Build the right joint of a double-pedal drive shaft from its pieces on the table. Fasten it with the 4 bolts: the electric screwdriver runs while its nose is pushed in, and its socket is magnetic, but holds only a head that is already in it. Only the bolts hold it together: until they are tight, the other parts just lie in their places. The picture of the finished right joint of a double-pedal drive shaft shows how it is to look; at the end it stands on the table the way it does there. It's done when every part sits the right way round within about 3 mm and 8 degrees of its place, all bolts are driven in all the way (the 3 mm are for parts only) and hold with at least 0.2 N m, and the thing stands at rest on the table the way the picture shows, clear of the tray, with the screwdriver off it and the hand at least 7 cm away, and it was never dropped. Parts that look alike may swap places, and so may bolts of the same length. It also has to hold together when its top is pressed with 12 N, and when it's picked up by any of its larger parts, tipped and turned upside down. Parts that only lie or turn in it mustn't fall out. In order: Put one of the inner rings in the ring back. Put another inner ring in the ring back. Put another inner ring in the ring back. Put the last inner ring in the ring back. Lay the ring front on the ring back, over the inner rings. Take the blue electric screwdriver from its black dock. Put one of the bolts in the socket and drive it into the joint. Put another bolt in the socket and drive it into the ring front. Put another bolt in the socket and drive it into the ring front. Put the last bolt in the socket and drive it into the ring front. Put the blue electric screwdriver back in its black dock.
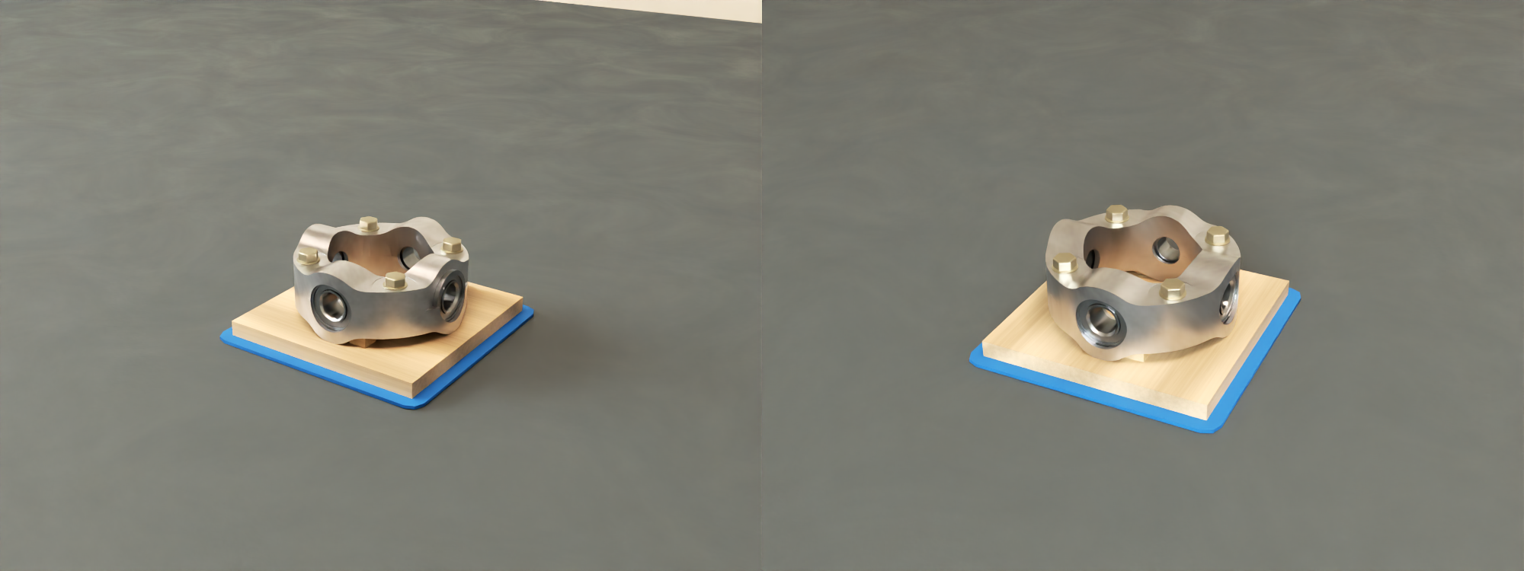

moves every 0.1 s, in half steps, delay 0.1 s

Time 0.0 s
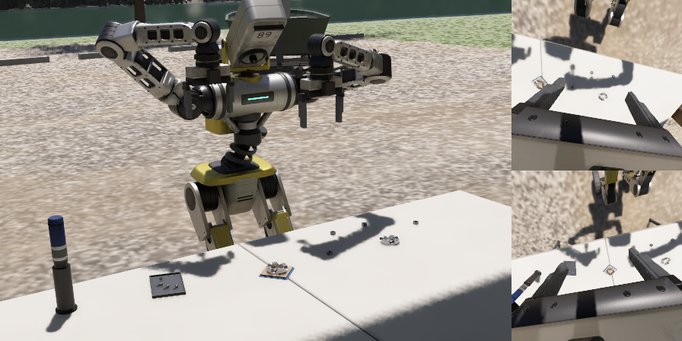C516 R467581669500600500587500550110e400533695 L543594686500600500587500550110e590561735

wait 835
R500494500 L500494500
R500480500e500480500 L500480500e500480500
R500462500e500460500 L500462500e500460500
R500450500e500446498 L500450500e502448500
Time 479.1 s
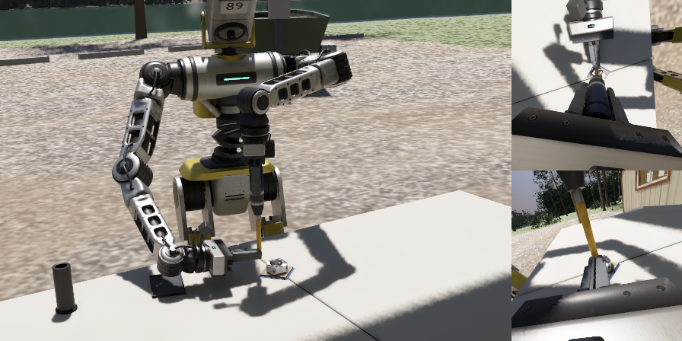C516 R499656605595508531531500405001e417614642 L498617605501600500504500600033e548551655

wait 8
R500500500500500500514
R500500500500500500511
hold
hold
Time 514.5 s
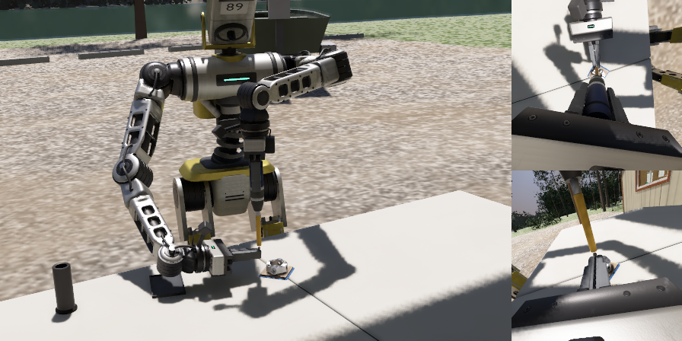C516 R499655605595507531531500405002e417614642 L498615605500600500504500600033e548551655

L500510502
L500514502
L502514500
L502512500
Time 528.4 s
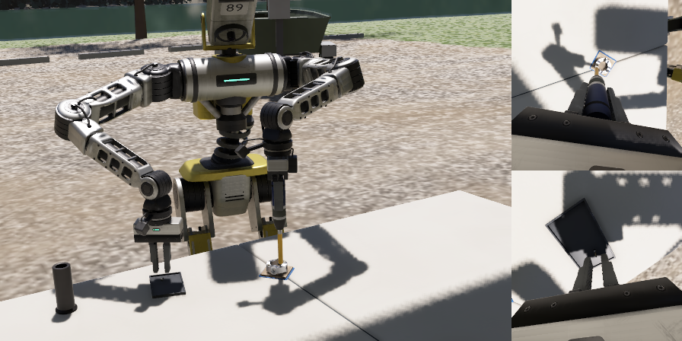C516 R439664601500600500400500505020e384576634 L511626603500600500504500600033e556556657

R500500500500500500496
hold
hold
hold
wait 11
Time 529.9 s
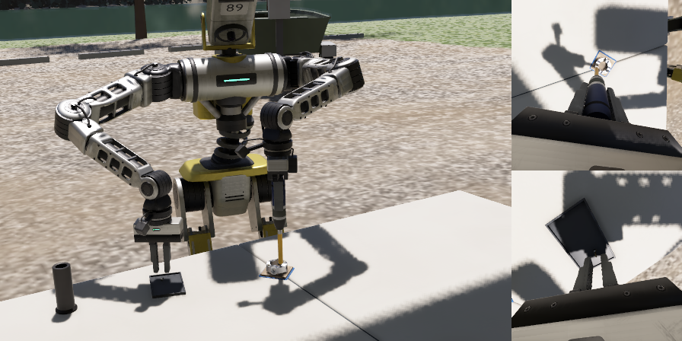C516 R439664601500600500400500505016e384576634 L511626603500600500504500600033e556556657

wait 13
R500502500500502500496 L500502500
R500506500500504500500 L500506500
R502512500500506500495 L500510498
R502518500500506500500 L498510498
R500520500500506500500 L498514498
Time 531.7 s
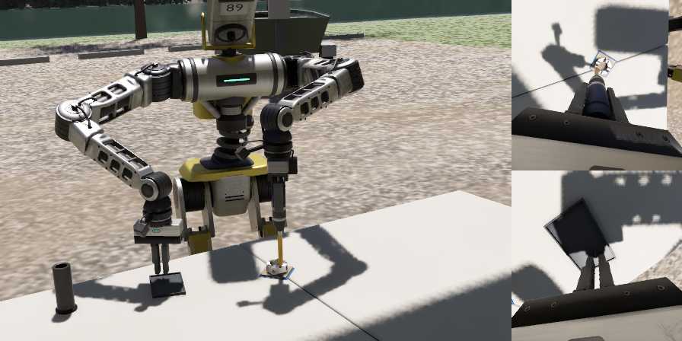C516 R439666601500600500400500509009e385577634 L511627603500600501504499600033e555557657

R500518500
R500514500 L500512500
hold
R500502500
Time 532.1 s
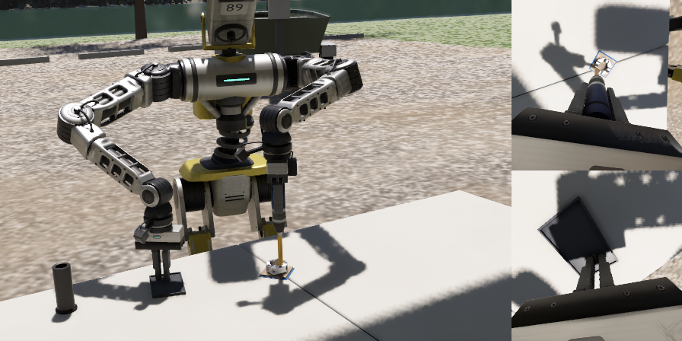C516 R439669601500600500401500511009e385578634 L510627603501600501504499600033e555558657

R500502500500500500491 L500510500
hold
hold
hold
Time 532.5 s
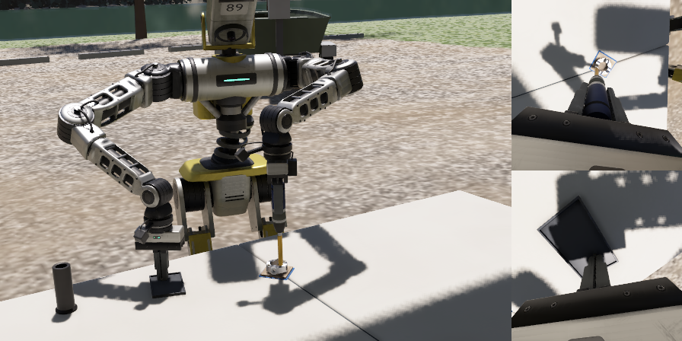C516 R439669601500600500401500511002e385578634 L511628603501600501504499600033e555558657

hold
hold
hold
hold
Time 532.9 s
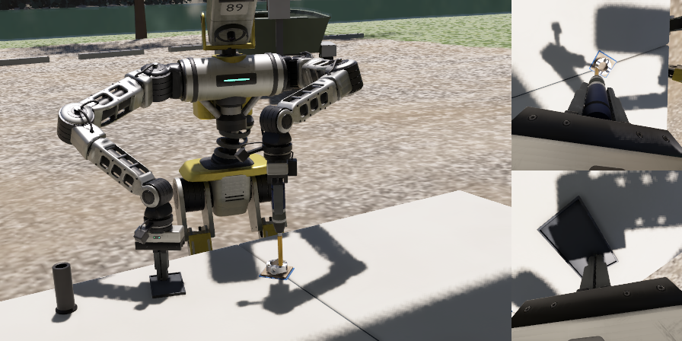C516 R439669601500600500401500511002e385578634 L511628603501600501504499600033e555558657

hold
L500510502
hold
L500508500
